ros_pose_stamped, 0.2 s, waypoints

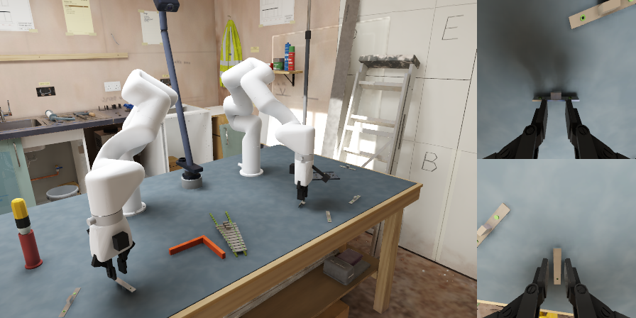R 499 -524 60, 0 0 -100, -26 97 0, 24. L 487 248 54, 0 -1 -100, 40 -92 0, 27. Camera 1304 -710 613, -75 58 -31, 61 79 -2
right_pose: {position: {x: 0.4986, y: -0.5235, z: 0.0602}, orientation: {x: 0.130, y: -0.992, z: -0.002, w: 0.000}}
right_gripper: {position: 0.0239}
left_pose: {position: {x: 0.4875, y: 0.2478, z: 0.0541}, orientation: {x: 0.979, y: 0.202, z: -0.002, w: 0.003}}
left_gripper: {position: 0.0269}

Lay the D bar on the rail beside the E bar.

right_pose: {position: {x: 0.4985, y: -0.5237, z: 0.0602}, orientation: {x: 0.130, y: -0.992, z: -0.002, w: 0.000}}
left_pose: {position: {x: 0.4963, y: 0.2528, z: 0.0477}, orientation: {x: 0.979, y: 0.203, z: 0.000, w: 0.009}}
